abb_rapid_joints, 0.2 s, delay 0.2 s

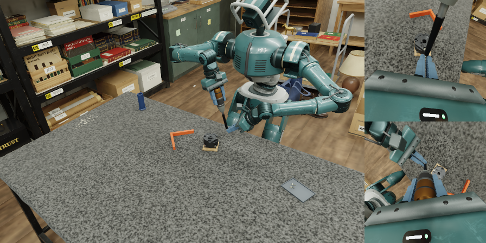R joints 97 18 -81 88 -76 89 4, 450 21 1039, -5 25 -97, 92 -35 -14, 38. L joints 70 54 -86 113 -82 38 -32, 438 74 887, 16 -73 -66, -98 -21 0, 5. Torso joints 359. Base. Camera 1412 636 1671, -63 -56 -54, -63 78 -7
T_ROB_R: MoveAbsJ [97.4,17.6,-80.5,87.8,-75.7,88.8,4.0], vmax, fine, tool0;
T_ROB_R: g_MoveTo 37.6;
T_ROB_L: MoveAbsJ [69.9,54.5,-86.3,112.7,-82.3,38.3,-31.6], vmax, fine, tool0;
T_ROB_L: g_MoveTo 4.7;
Set_torso [358.7];
Set_base [0.0,0.0,0.0];

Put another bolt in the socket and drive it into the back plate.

T_ROB_R: MoveAbsJ [97.4,17.8,-80.4,88.1,-75.8,88.5,4.2], vmax, fine, tool0;
T_ROB_R: g_MoveTo 0.0;
T_ROB_L: MoveAbsJ [70.2,57.2,-85.3,113.8,-79.8,40.0,-33.5], vmax, fine, tool0;
T_ROB_L: g_MoveTo 17.2;
